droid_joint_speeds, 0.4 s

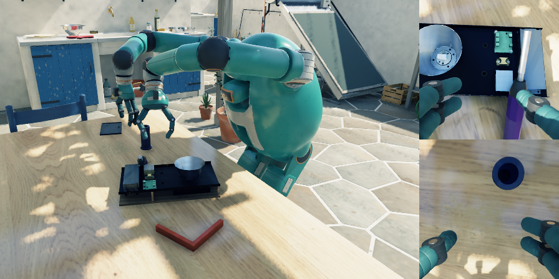R joints 104 64 -79 98 93 -87 -42, 519 -209 138, -1 -8 -100, -16 98 -7, 68, tips 0 -44 144, 12 42 145, -12 42 145. L joints 122 30 -93 89 -91 100 61, 502 54 161, 19 47 -86, 93 -37 0, 59, tips 0 39 146, 12 -37 147, -12 -37 146. Torso joints 424. Base. Camera 892 1031 590, -48 -78 -39, -86 52 1

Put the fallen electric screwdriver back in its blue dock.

[-0.21, 0.57, 0.09, 0.04, 0.06, 0.12, -0.55, 0.45, 0.000, 0.000, 0.000, 0.000, 0.000, 0.000, 0.000, 0.000, 0.000, 0.08, -0.89, -0.22, -1.07, 0.01, 0.09, -0.22, 0.53, 0.000, 0.000, 0.000, 0.000, 0.000, 0.000, 0.000, 0.000, 0.000, -0.004, 0.000, 0.000, 0.000]
